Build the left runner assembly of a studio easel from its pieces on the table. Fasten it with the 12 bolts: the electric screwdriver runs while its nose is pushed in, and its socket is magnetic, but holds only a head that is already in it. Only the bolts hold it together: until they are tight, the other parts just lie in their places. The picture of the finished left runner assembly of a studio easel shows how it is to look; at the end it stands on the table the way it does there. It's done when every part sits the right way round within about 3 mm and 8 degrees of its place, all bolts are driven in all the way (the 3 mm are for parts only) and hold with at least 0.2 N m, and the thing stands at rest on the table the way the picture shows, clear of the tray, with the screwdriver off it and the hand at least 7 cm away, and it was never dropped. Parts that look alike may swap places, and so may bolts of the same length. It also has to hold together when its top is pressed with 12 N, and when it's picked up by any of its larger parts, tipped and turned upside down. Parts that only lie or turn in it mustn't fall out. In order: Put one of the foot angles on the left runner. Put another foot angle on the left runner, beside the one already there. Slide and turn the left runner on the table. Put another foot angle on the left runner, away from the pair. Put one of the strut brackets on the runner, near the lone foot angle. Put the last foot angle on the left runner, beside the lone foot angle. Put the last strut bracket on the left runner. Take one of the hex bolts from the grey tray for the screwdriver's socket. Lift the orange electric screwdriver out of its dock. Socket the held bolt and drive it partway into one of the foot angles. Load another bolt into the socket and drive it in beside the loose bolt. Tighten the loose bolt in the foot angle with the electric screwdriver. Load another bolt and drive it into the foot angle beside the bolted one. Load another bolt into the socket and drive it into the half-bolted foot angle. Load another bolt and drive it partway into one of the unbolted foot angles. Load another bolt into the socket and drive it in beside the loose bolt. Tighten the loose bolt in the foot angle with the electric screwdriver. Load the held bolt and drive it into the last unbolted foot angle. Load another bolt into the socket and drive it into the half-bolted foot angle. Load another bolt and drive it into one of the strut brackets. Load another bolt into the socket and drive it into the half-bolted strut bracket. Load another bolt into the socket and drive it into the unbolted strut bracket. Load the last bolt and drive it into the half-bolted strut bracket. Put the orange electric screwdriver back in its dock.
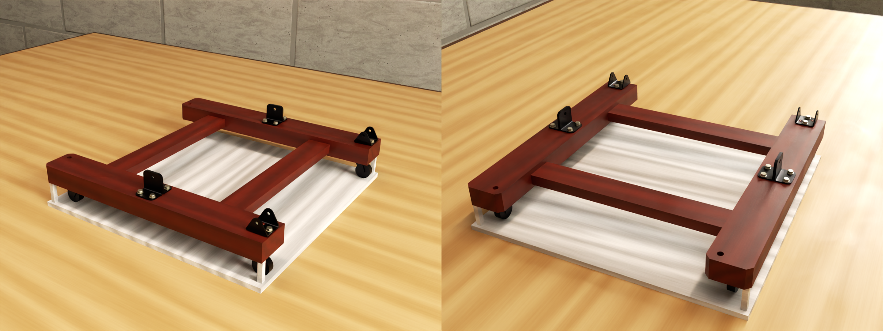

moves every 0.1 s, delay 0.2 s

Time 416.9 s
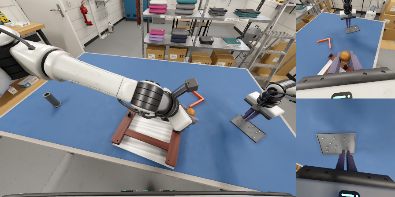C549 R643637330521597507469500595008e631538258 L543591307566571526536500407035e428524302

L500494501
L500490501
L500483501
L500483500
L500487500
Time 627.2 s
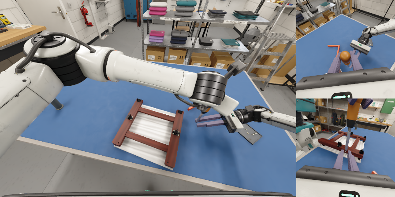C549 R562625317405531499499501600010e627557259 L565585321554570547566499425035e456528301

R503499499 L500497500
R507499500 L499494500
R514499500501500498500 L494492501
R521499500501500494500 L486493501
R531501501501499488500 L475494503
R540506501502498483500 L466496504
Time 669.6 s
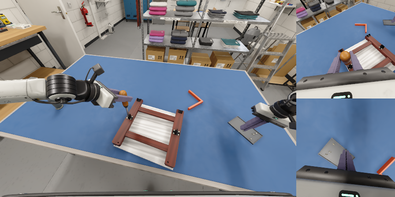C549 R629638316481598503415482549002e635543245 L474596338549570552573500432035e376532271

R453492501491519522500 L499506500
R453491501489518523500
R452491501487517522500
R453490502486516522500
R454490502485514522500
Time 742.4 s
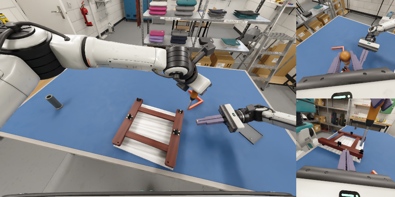C549 R562624317405531500500500600002e628556258 L558582336560570539555500416035e443525302

L514496474
L509503483
L504507491
L501508497
L501506499
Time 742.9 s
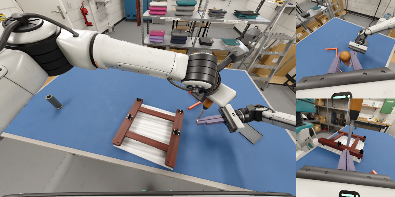C549 R562624317405531500500500600002e627556258 L565579322560570538555499416035e451522301

L500503500
hold
hold
hold
hold
hold
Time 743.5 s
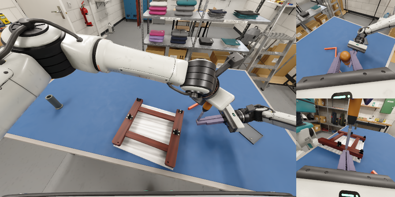C549 R562624317405531500500500600002e628556258 L566582321561570538554498416035e451523301

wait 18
L500501500
L500502500
L500503501
L500502500
L500502500
hold
L500501500
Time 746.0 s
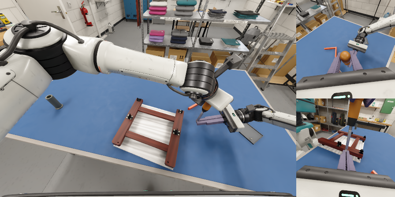C549 R562624317405531500500500600002e628556258 L566583321561570538554498416035e451524301

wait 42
R500500500500500500514
R500500500500500500510
hold
hold
hold
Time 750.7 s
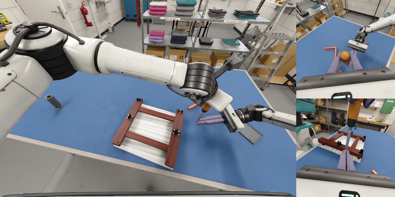C549 R562624318405531500500500600002e628556258 L566584321561570538554498416035e452524301

hold
R501499500 L500498500
R503499500 L500496500
R509498500499500499500 L498494501
R515498499498500497500 L493493504
R522500497495502494500 L485493508500499500500
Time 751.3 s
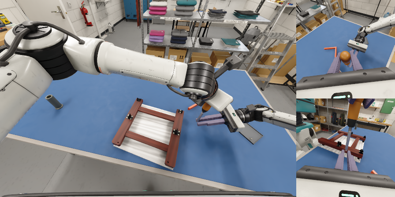C549 R563624318405531500500500600012e628556258 L566583321561570538554498416035e452524301

R530503495491504489500 L477494512500498500500
R536505494488506484500 L468496517500498500500
R540508493486508481500 L460499522500497500500
R543510492485511478500 L456502524500496500500
R545510491485512477500 L456503524500497500500
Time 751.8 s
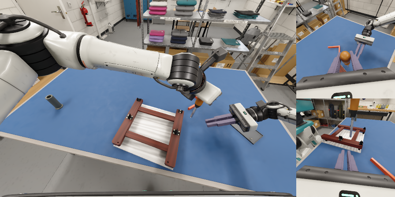C549 R576624316411546500506513599012e631550254 L556580327560570539556498417035e442522302

R546509491486513477500e506482485 L456503525501497501500
R546509491487515477500 L455503525500496501500
R546508492488516477500 L455502524500496501500
R547509491489516477500 L455503524500496501500
R547508492491517477500 L456502525500496500500
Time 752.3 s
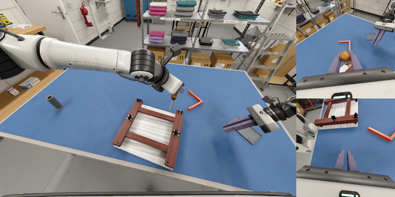C549 R601631311438579501539529588012e635542244 L532583340557570544562499421035e421524300

R547508492493518477500 L455503525500496500500
R545507492495518477500 L455503525500497501500
R543507492496518479500 L456502524500497501500
R536508493497515482500 L459502523500496500500
R527511494498511487500 L463504521501496500500
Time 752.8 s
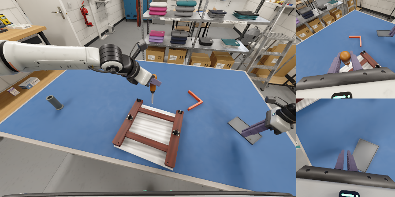C549 R626635306477597501575517564012e637539237 L507585354553570547567499425035e403525293

R517513496499507491500 L470508518
R508514498 L480511512500498500500
R502511499500501499500 L488513507
R501508499 L495513502
R500504500 L499510501
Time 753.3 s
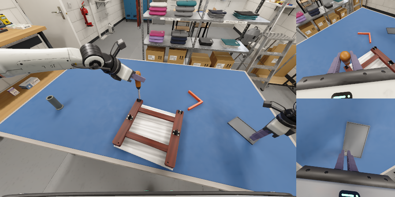C549 R639641304499600500587501549012e637540237 L489589364551570550571500429035e395529288

L500507500
hold
hold
L500499500
hold
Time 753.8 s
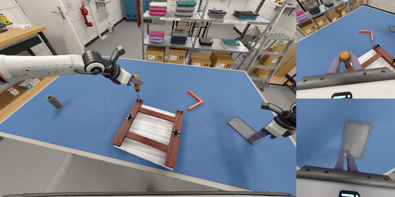C549 R639643304499600500587501549012e637540238 L488594365551570550571500430035e394531289

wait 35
R500501500 L500500500
R500502500 L500501500
R500504500 L500502500
R501505500 L500502500
R501505500 L500502500
R500504499 L500501500
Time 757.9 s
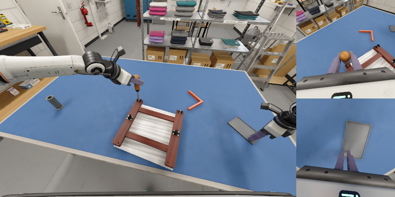C549 R639644304499600500587501549012e636540239 L488595365550570551571500430035e394532289

L500501500
L500501500
hold
L500500500
R500500500500500500496
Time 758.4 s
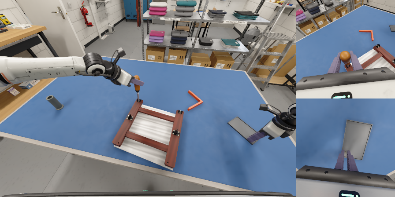C549 R639646304499600500587501549012e636541239 L488596365550570550571500430035e395532289

hold
hold
hold
R500500500500500499497
hold
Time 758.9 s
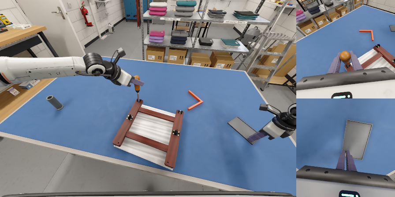C549 R639646304499600500587501549006e636541239 L488596365550570550571500430035e395532289

R500500500500500500500
hold
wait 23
R502501500
R504501500
R507501500
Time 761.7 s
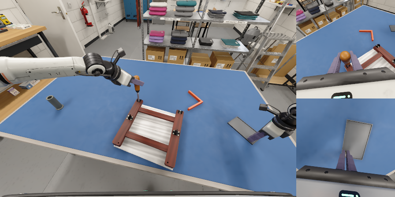C549 R639646304499600500587500549006e636541239 L488596365550570550571500430035e395532289

R506501500500500500504
R504501500
hold
R500500500
hold
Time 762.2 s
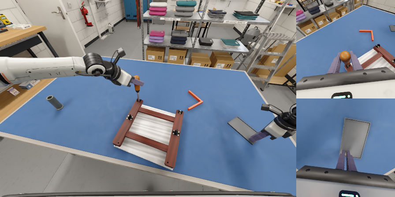C549 R642646304499600500587501549010e636541239 L488596365551570550571500430035e395532289

hold
hold
R500498500
R500496501500500500503
R499495503501500501500
R497496506503500501500
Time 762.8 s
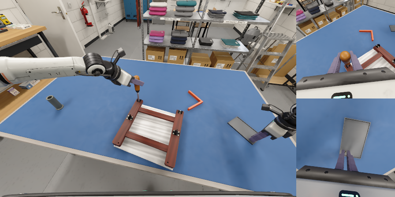C549 R642645304499600500587500549010e636541239 L488596365550570550571500430035e395532289

R496498507503501501500
R496500506503501502496
R497501504
hold
R499500501500500500504
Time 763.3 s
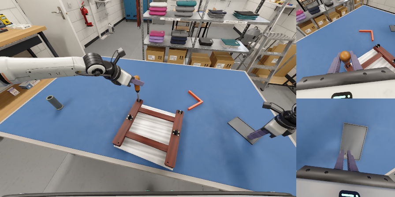C549 R640644307497600505588500548013e636540238 L488596365551570550571500430035e395532289

hold
hold
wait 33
R500502500
R500505500
R499506500
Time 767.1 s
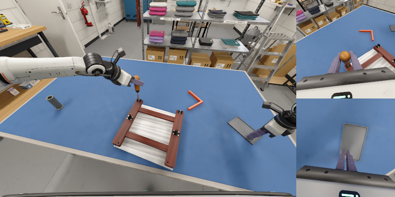C549 R640644307497600505588500548007e636540239 L488596365550570550571500430035e395532289

R499506500
R500504500
hold
R500501500
R500501500500500500493
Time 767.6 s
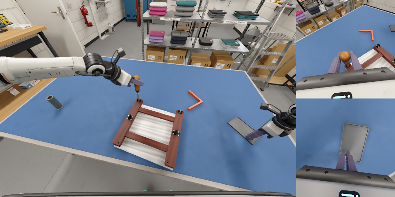C549 R640647307497600505588501548007e636541240 L488596365551570550571500430035e395532289

hold
hold
hold
hold
hold
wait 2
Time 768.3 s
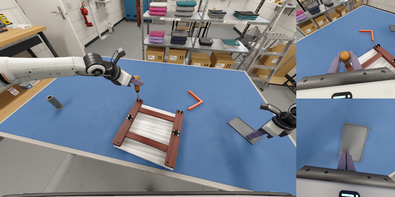C549 R640647307497600505588501548002e636541240 L488596365551570550571500430035e395532289

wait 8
R500500500 L500501500
R500497500 L500502500
R499490500500501501500 L500504500
R497482500500503502500 L500506500
R492474501499506504500 L499507500
R487466502499509506500 L499507500
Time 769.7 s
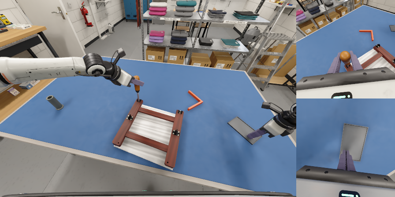C549 R639644307496600505588501547002e636541239 L488597365550570551571500430035e395532289

R481463503498513509500
R476464504497517511500 L500506501
R472472504495520513500
R469481504494522515500 L500506500
R467489505493523516500
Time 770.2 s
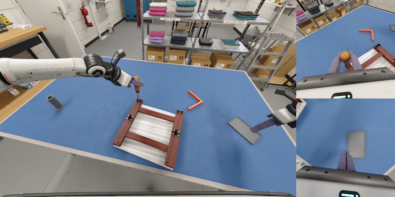C549 R630625309482598505596516524002e637538234 L488597366551570550571500430035e395533289

R465495505491524516500
R465498505490524516500
R465499505488523516500 L500506501
R465499505487522517500
R465498505486522517500
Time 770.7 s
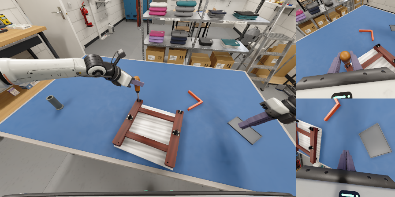C549 R611621311455589503587544477002e637538237 L488597365551570551571500430035e395533289

R465498505484521516500 L499506500
R465497505483520516500
R466497505482519516500
R467497505481518515500e496504513 L500506500
R467497505480516515500
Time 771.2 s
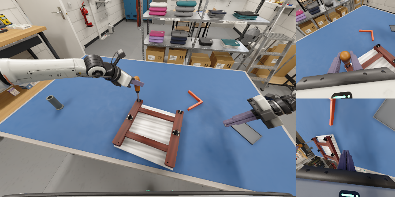C549 R592619314431572502552552433002e636541243 L488597365551570551571499430035e395533289

R466498505479515516500
R466501504477514516500 L499507500
R467505504477513515500
R469510505478511514500e491515519
R473513505481509512500 L500506500
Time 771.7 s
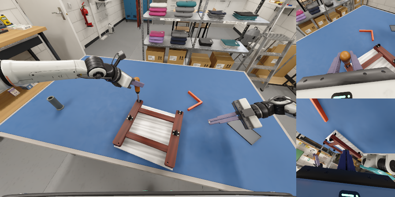C549 R573620316413549500516528405002e633547251 L488599366551570551571500430035e395534289

R480511505485506509500
R487509502490504506500
R493507501495503503500
R498503500498501501500
L499506500
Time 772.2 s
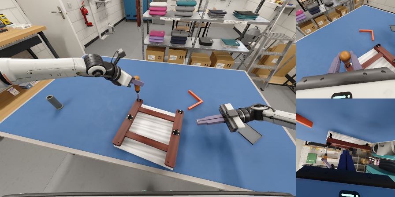C549 R562624318405533500500501400002e628554260 L488597366551570551571500430035e395533289

R500500501
hold
L499507500
hold
hold
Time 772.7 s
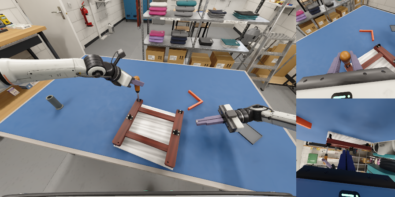C549 R562624318405532500500500400002e627555260 L488597366551569551571500430035e395533289

hold
hold
L499504500500500501500
L499499500500498501500
L499496501500497501500
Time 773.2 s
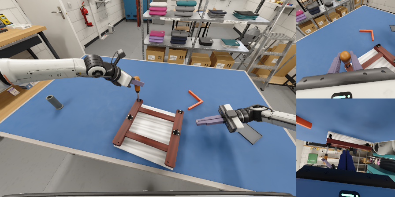C549 R562624318405532500500500400002e627555260 L488597366551569551571500430035e395533289

L499495501
L499489501
L499482500500500500500
L500483499
L500488500
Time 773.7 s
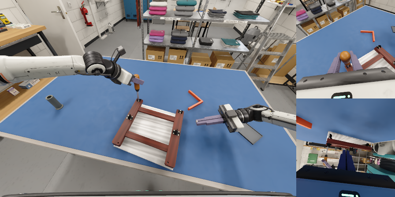C549 R562624318405532500500500400002e627554260 L487593366549570552573500432035e395532289

L500493500
hold
hold
hold
hold
